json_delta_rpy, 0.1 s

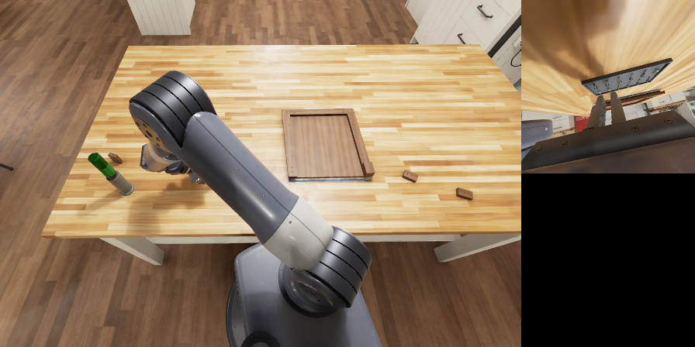R 448 163 801, 6 -79 -62, 100 7 0, 12. Base. Camera 7 140 1480, 50 -11 -86, -22 -98 0

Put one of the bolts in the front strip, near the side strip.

{"arm": {"position": {"x": 0.3, "y": -7.9, "z": -3.1}, "rotation": {"roll": 0.0, "pitch": 0.0, "yaw": 0.5}}}
